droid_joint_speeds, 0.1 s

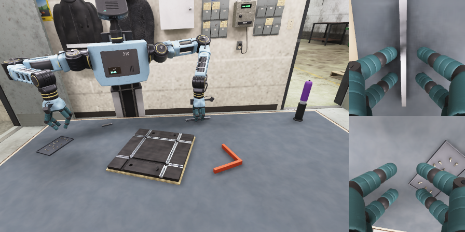R joints 67 86 -71 131 -93 88 -45, 353 -311 143, 0 0 -100, 0 -100 0, 22, tips 19 -19 131, 19 19 131, -19 19 131, -19 -19 131. L joints 36 101 -70 127 76 -58 -157, 296 397 21, 0 -1 -100, 99 -16 0, 22, tips 19 19 131, 19 -19 131, -19 -20 131, -19 19 131. Torso joints 654. Base. Camera 1214 27 548, -86 21 -46, 26 96 -5

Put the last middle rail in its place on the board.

[0.00, 0.01, 0.00, 0.00, 0.00, 0.00, 0.00, 0.80, 0.000, 0.000, 0.000, 0.000, 0.000, 0.000, 0.000, 0.000, 0.000, 0.000, 0.000, 0.000, 0.01, -0.07, 0.03, -0.05, 0.00, -0.05, 0.00, 0.80, 0.000, 0.000, 0.000, 0.000, 0.000, 0.000, 0.000, 0.000, 0.000, 0.000, 0.000, 0.000, 0.000, 0.000, 0.000, 0.00]
